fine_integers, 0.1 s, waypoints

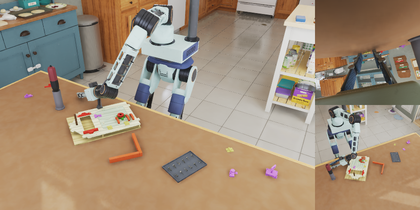R 471 -230 21, -23 -88 -42, 97 -25 0, 39. Base. Camera 1351 789 773, -71 -44 -54, -53 85 0
47081,-22968,2069,17466,13518,-11160,3915,0,0,0

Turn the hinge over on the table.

47017,-23243,1869,17465,13517,-11165,3914,0,0,0
